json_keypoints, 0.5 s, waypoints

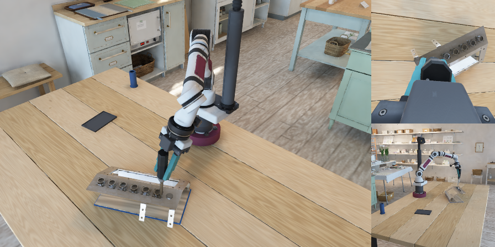R 452 228 251, 28 -19 -94, -3 -98 19, 28. Camera 838 678 850, -59 -55 -59, -68 73 0
{"arm": {"points": [418.1, 251.1, 363.6, 452.9, 251.3, 246.3, 451.2, 204.4, 255.5]}}

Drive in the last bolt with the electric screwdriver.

{"arm": {"points": [419.0, 250.0, 361.1, 453.4, 236.5, 246.4, 452.7, 216.9, 250.3]}}
